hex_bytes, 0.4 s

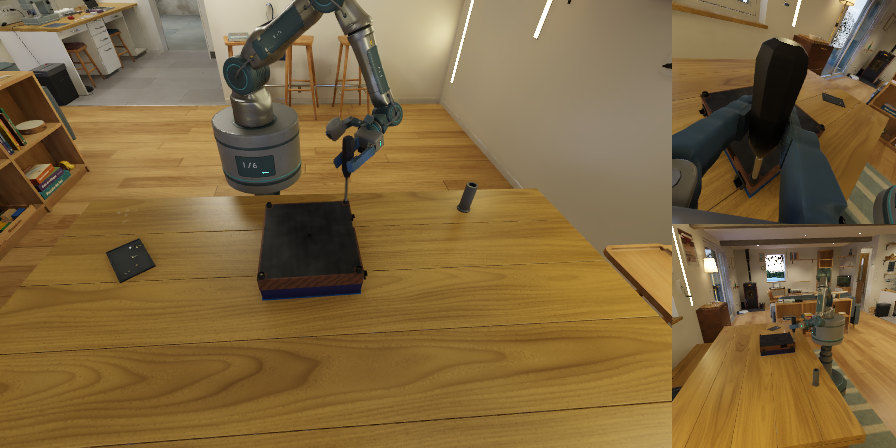R 20 468 797, -62 29 -73, -75 3 66, 31. Base. Camera 1467, 1 67 75, 100 -2 0

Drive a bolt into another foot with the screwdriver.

8087F480C800800800FED800800800
